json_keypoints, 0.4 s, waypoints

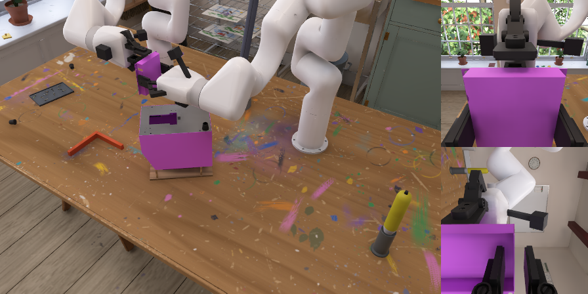R 428 -62 390, 0 100 0, 0 0 100, 20. L 428 -28 342, 0 -100 1, -100 0 0, 72. Camera 1132 648 928, -63 -41 -66, -55 84 1
{"right": {"points": [427.8, -181.5, 390.1, 427.8, -61.5, 370.5, 428.0, -61.6, 410.3]}, "left": {"points": [427.9, 92.3, 341.1, 382.2, -27.8, 342.2, 474.4, -27.5, 341.9]}}

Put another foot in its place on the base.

{"right": {"points": [427.3, -186.3, 390.0, 427.3, -66.2, 370.4, 427.5, -66.4, 410.4]}, "left": {"points": [427.9, 92.4, 342.0, 386.8, -27.8, 343.2, 469.6, -27.5, 343.0]}}
